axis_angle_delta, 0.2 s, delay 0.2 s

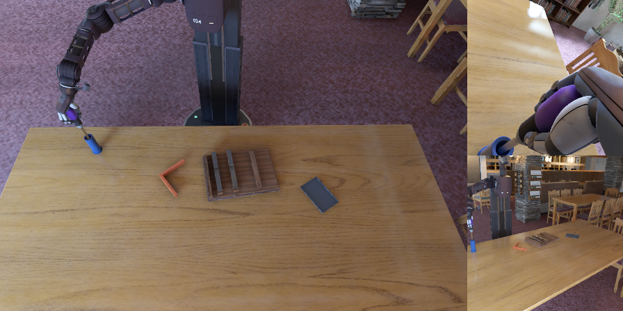R 618 -427 239, 4 10 -99, 91 -41 0, 22, tips 14 21 104, 19 55 105, 5 57 104, -9 36 47, -18 35 43. Base. Camera 1221 345 1180, -52 -9 -85, -21 98 2

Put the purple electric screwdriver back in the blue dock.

position: 0.0 0.0 -1.9; gripper: 0.8; thumb: 0.0 1.6 -0.4; index: 0.0 -0.4 -0.1; middle: 0.0 -0.9 -0.4; ring: 0.0 0.0 0.0; little: 0.1 -0.1 0.0
base: 0.0 0.0 0.0
